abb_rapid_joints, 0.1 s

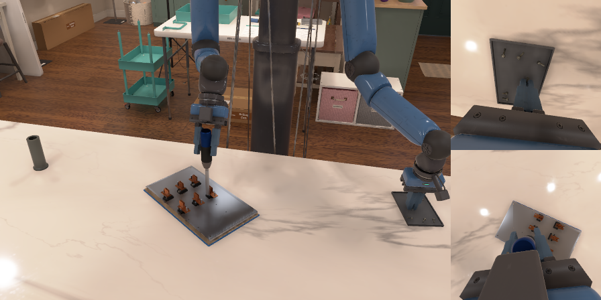R joints -21 -8 113 -10 -76 20, 480 -106 182, 52 1 -86, 0 -100 -1, 35. L joints 39 12 65 -5 -87 150, 363 471 17, -18 -2 -98, 14 -99 0, 3. Torso joints 785. Camera 1369 166 747, -83 -20 -52, -24 97 0
T_ROB_R: MoveAbsJ [-20.5,-7.8,113.2,-10.0,-75.8,20.4], vmax, fine, tool0;
T_ROB_R: g_MoveTo 35.0;
T_ROB_L: MoveAbsJ [38.8,12.1,65.3,-5.3,-86.6,150.0], vmax, fine, tool0;
T_ROB_L: g_MoveTo 2.6;
Set_torso [785.1];

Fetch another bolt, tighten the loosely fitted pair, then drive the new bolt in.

T_ROB_R: MoveAbsJ [-20.6,-7.8,113.3,-10.1,-76.0,20.4], vmax, fine, tool0;
T_ROB_R: g_MoveTo 0.4;
T_ROB_L: MoveAbsJ [38.9,12.2,65.2,-5.3,-86.5,150.0], vmax, fine, tool0;
T_ROB_L: g_MoveTo 5.7;
